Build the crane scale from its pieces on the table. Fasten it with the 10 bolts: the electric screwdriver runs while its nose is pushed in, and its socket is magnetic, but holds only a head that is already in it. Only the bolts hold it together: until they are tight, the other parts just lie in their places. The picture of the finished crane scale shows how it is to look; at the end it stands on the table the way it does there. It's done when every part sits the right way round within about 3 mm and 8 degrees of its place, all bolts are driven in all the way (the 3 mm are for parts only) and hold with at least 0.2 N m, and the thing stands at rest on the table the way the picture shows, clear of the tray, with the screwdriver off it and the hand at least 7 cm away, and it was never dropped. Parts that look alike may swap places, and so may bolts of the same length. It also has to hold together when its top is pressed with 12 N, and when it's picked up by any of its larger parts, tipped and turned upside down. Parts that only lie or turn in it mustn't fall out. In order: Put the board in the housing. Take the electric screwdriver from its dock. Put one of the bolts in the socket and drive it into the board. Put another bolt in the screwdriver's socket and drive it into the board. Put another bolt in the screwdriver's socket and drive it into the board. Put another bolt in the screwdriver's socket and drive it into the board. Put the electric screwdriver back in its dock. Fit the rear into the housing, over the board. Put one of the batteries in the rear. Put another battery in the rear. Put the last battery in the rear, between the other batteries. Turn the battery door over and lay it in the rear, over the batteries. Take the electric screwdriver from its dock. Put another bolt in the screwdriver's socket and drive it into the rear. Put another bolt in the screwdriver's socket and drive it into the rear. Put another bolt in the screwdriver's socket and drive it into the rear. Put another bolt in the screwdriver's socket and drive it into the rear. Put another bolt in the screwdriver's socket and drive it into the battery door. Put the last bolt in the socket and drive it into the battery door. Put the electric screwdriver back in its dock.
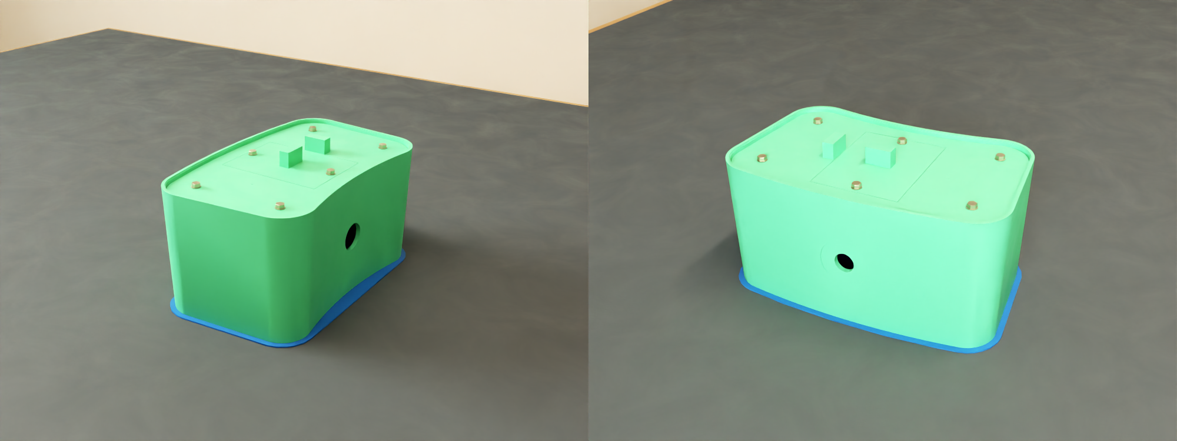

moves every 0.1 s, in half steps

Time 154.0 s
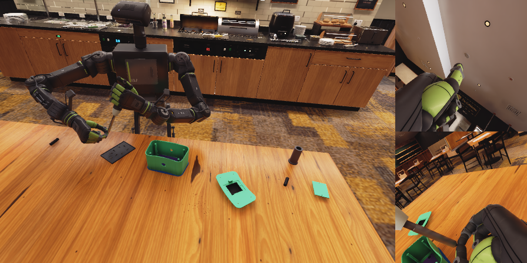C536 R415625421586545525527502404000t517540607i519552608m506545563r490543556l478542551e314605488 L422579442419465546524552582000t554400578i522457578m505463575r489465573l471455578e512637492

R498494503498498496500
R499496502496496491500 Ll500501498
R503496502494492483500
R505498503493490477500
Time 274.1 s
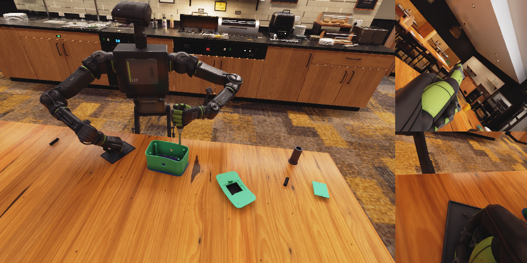C536 R400679454485598513582505557000t518538606i519552608m507544571r490540562l479539557e332619476 L473605440401492509508515598000t555400578i522460574m506465572r489468570l472457577e557608525

R497486501 L489488503497502501500
R498460499500502500500 L476470502495504504500
R502444489510516503500 L452458502490508508500
R504446470524536507500 L426456503485514514500
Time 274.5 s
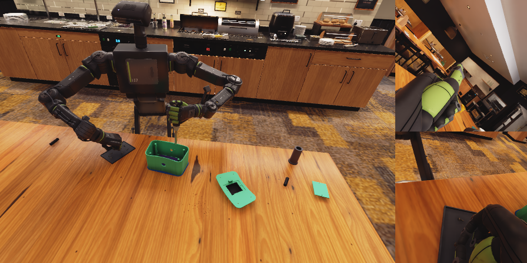C536 R400672453485597516585504553000t518538606i519552608m507544571r490540562l479539557e332617476 L467599440401488513510520598000t555400578i522460574m506465572r489468570l472457577e555610522

R506454455534548509500 L410458503483516518500
R504464449538550506500 L406460505483516520500
R503468451538552502500 L407458508483516520500
R501470454539552497500 L409456509482516519500
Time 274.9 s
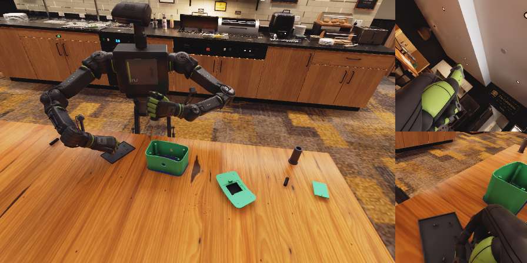C536 R402664443493588547598498518000t518539606i519552608m507544571r490540562l479539557e337616472 L448590441407476527518534592000t555400578i522460574m506465572r489468570l472457577e544620507

R503470455536552494500e513500494 L409456509482516519500
R502472457537552492500 L409456504482514519500
R504472458538552490500 L419460503483514518500
R506474459538552490500 L433468502486512515500
